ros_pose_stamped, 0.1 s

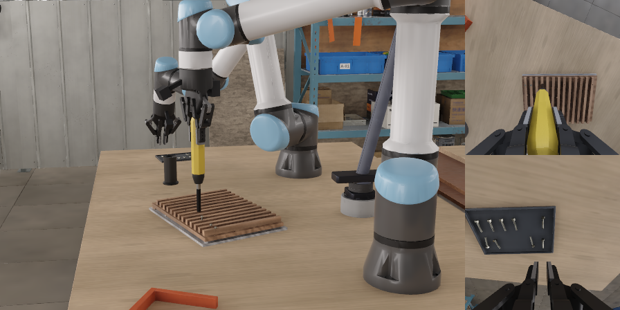R 486 -708 73, 6 -31 -95, 98 19 1, 12. L 435 97 247, 0 -1 -100, 36 -93 1, 29. Camera 569 1569 539, -14 -96 -23, -99 15 0
right_pose: {position: {x: 0.4856, y: -0.7084, z: 0.0729}, orientation: {x: 0.630, y: 0.761, z: -0.099, w: 0.123}}
right_gripper: {position: 0.0124}
left_pose: {position: {x: 0.4348, y: 0.0969, z: 0.2470}, orientation: {x: 0.984, y: 0.181, z: -0.001, w: 0.005}}
left_gripper: {position: 0.0290}

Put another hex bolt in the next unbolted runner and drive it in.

right_pose: {position: {x: 0.4854, y: -0.7086, z: 0.0730}, orientation: {x: 0.630, y: 0.761, z: -0.099, w: 0.123}}
left_pose: {position: {x: 0.4310, y: 0.0951, z: 0.2440}, orientation: {x: 0.983, y: 0.181, z: -0.001, w: 0.005}}
left_gripper: {position: 0.0194}
